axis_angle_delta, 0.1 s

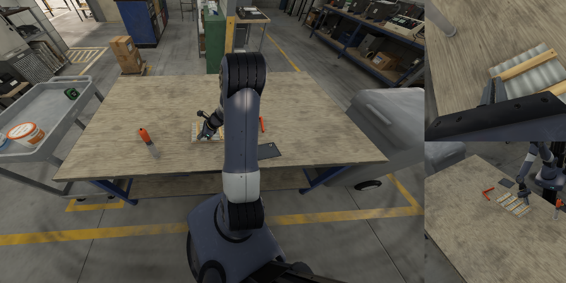R 511 -28 50, 29 48 -83, 86 -52 0, 6. Base. Camera 9 122 688, 55 -25 -80, -42 -91 0

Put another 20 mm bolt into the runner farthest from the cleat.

position: 0.1 0.0 -0.2; gripper: 0.0
base: 0.0 0.0 0.0
